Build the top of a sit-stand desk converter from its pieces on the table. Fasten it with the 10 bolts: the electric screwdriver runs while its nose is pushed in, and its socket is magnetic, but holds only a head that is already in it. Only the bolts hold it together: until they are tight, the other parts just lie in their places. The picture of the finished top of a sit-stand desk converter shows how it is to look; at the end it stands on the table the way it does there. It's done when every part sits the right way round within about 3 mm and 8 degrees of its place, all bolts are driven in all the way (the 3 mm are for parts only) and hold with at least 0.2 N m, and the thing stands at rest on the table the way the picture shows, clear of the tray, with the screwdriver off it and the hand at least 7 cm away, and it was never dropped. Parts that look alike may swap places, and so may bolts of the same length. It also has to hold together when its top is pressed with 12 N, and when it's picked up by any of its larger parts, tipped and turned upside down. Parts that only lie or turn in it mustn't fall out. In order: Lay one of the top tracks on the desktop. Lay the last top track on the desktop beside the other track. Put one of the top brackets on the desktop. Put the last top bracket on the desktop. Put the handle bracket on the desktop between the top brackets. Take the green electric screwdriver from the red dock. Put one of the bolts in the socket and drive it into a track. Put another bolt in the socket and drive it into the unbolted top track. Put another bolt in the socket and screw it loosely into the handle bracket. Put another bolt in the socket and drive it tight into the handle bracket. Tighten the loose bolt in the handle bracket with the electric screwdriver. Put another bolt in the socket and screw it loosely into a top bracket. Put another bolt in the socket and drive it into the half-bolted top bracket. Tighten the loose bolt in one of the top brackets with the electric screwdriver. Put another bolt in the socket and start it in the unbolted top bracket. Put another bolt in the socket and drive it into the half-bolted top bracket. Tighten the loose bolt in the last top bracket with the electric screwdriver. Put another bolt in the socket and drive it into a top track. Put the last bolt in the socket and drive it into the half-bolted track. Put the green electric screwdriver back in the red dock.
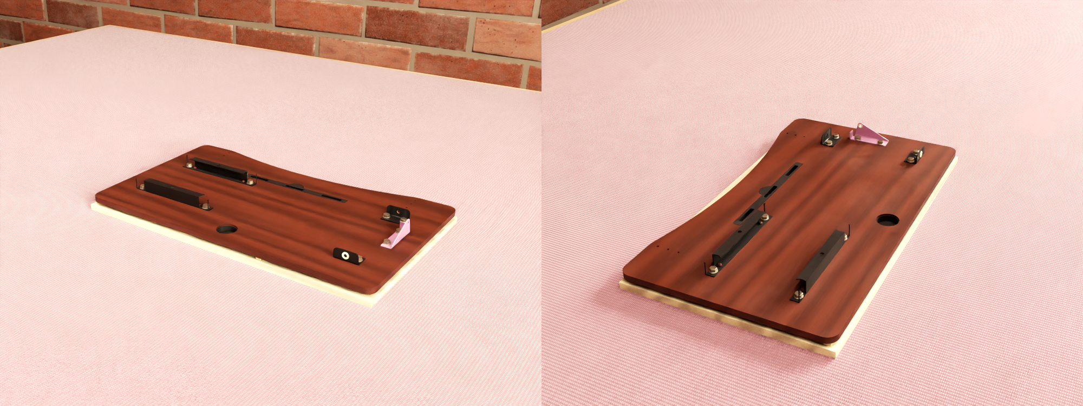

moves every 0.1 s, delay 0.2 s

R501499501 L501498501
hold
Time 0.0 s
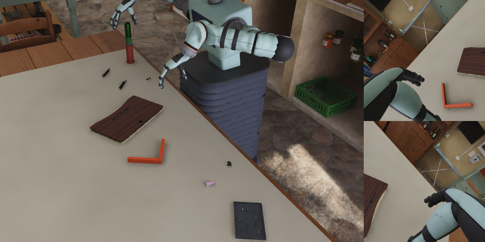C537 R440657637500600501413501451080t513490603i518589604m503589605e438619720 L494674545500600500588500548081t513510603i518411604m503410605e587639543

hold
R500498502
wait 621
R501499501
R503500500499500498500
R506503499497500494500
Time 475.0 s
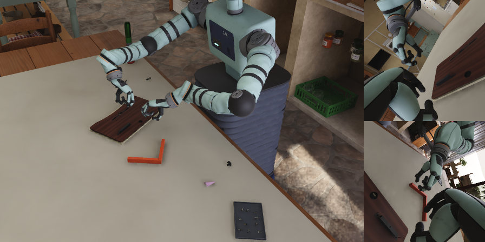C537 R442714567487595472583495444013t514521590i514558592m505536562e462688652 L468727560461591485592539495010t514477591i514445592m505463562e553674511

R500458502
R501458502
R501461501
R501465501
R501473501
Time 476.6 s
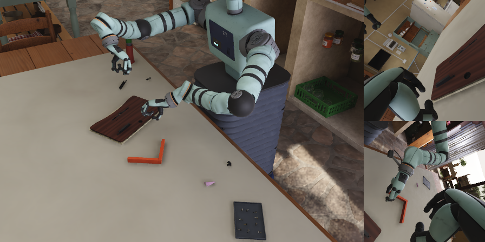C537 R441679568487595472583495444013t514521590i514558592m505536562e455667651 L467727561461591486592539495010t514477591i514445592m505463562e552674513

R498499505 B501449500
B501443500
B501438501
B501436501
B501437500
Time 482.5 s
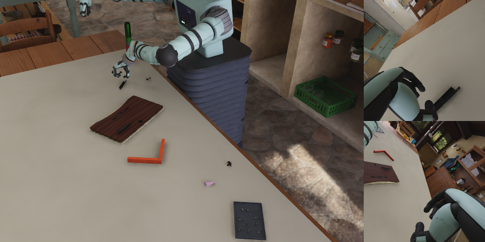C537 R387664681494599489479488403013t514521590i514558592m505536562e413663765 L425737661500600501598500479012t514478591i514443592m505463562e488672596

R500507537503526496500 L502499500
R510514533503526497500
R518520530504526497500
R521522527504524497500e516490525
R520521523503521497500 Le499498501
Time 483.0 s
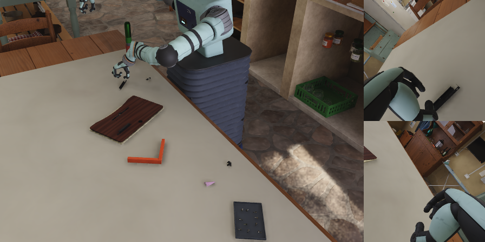C537 R386669702497600496434495425013t514521590i514558592m505536562e420655785 L425738661500600501598500480012t514478591i514443592m505463562e488673596

R516517516502517498500
R512510511502511499500
R508506507501506499500 L502500500
hold
R501499500
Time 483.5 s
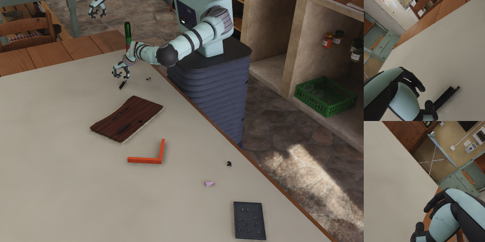C537 R394679712500600500413500450013t514521590i514558592m505536562e428649796 L425738661500600501598501480012t514478591i514443592m505463562e488672596

hold
hold
hold
hold
hold
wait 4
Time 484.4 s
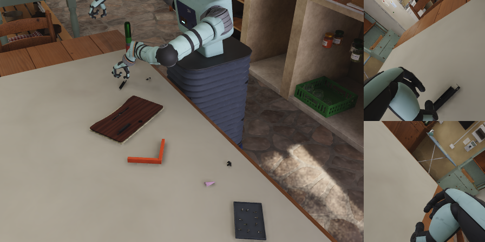C537 R394679713500600500413500451013t514521590i514558592m505536562e429649796 L425738661500600501598500480012t514478591i514443592m505463562e488672596

hold
L501499500
L501501500
L501505501
L502510502500501500500
L502513502
L502514501
L502513501
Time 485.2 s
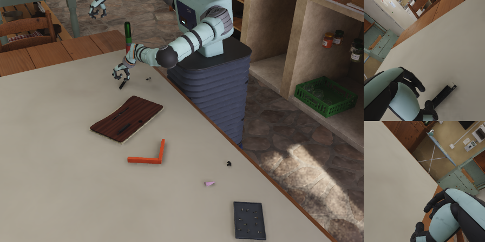C537 R394679713500600500413500451013t514521590i514558592m505536562e429649796 L425742661500600501598500479012t514478591i514443592m505463562e488675597

L501509501
L501507500
L501504500
L501501500
hold
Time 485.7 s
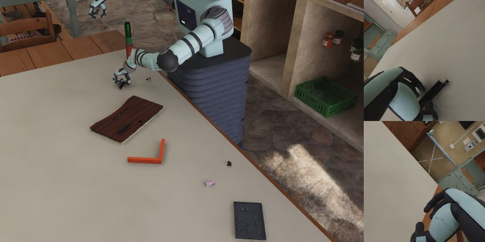C537 R394679713500600500413500451013t514521590i514558592m505536562e429649796 L425748662500600501598500479012t514478591i514443592m505463562e488680598

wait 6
L501499500
L501500500
L501501499500499500500
hold
hold
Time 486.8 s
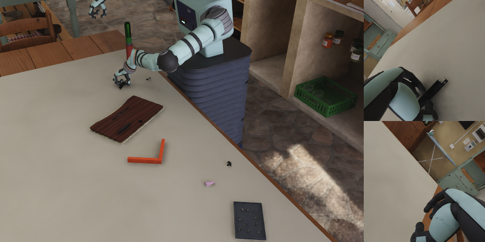C537 R394679713500600500413500451013t514521590i514558592m505536562e429649796 L425749662500600501598500479012t514478591i514443592m505463562e488680599

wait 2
L502500500
hold
L501499500
hold
Le507516500
Lt500495500i500504501
R502498499
Li500505500
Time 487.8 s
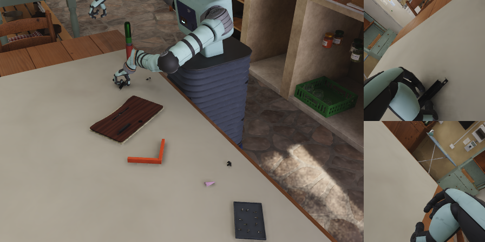C537 R394679713500600500413500451013t514521590i514558592m505536562e429649796 L425749662500600501598500480012t514478591i514444591m505463562e490684599

Li500505500
Lt500499500i500505500
Lt500499500i500505500
Lt500502500i500500501
Lt500500499i500501499
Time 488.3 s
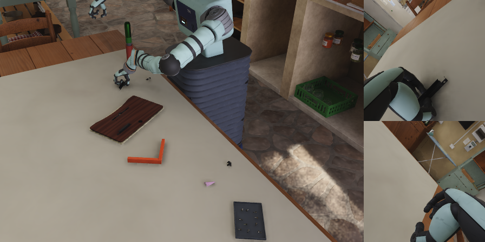C537 R394679713500600500413500451013t514521590i514558592m505536562e429649796 L425749662500600501598500480003t514473591i515450592m506463562e490685599

Lt501497498i501503498m500500497
Lt501496498i501504498
Lt501495498i501505498
L502499500m500500497
hold
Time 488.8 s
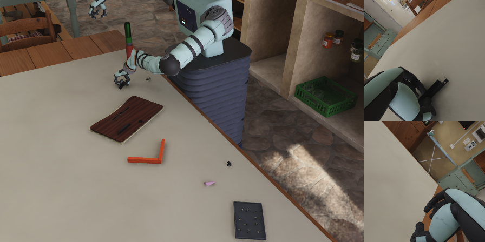C537 R394679712500600500413500451013t514521590i514558592m505536562e429649796 L425749662500600501598500480002t515473590i516452591m506463559e490685599

Lm500500497
Lm500500497
hold
Lm500500498
Lm500500498
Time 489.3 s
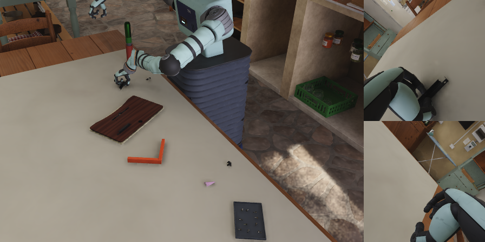C537 R394679713500600500413500451013t514521590i514558592m505536562e429649796 L425749662500600501598500480002t515473590i516452591m506463555e490685598

Lm500499498
L501498500
L501495500
L501492500t500495498i501505498
L501487500
L501482500
L501477499
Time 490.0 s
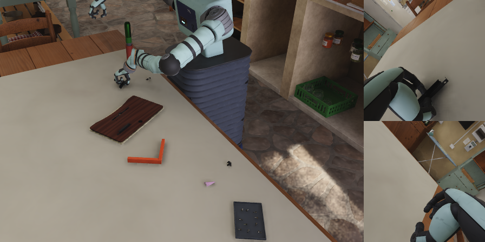C537 R394679712500600500413500451013t514521590i514558592m505536562e429649796 L425748662500600501598500480003t515473590i516452591m506462553e490684598

L502474499
L501475500
L501478500
L501484500
L501489500
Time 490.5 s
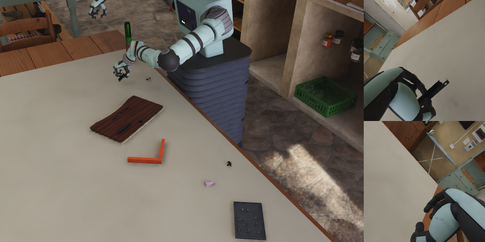C537 R394679713500600500413500451013t514521590i514558592m505536562e429649796 L425736662500600501598500480003t514472590i516452591m506462553e489677596

hold
L501497500
hold
hold
hold
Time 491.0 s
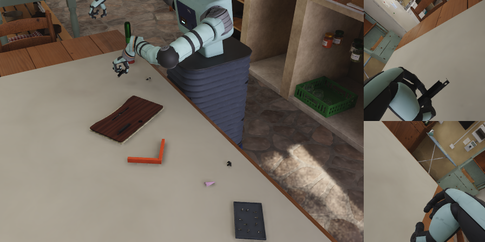C537 R394679713500600500413500451013t514521590i514558592m505536562e429649796 L425732662500600501598500480003t514472590i516452591m506462553e488674595

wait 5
Lt501495498
hold
hold
Li500505497
hold
hold
hold
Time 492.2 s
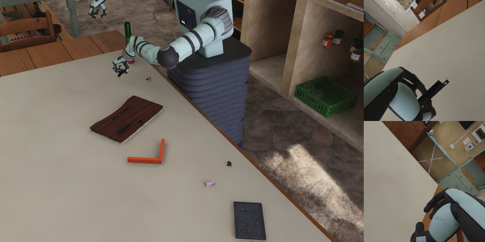C537 R394679713500600500413500451013t514521590i514558592m505536562e429649796 L425732662500600501598500480003t515473590i516452591m506462553e488674595

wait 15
Lt501495499
hold
hold
hold
hold
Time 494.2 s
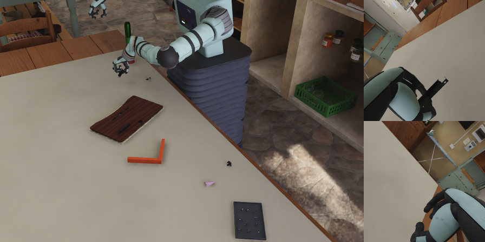C537 R394679713500600500413500451013t514521590i514558592m505536562e429649796 L425732662500600501598500480003t515473591i515453591m506462553e488674595

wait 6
Lt500495498
hold
hold
hold
hold
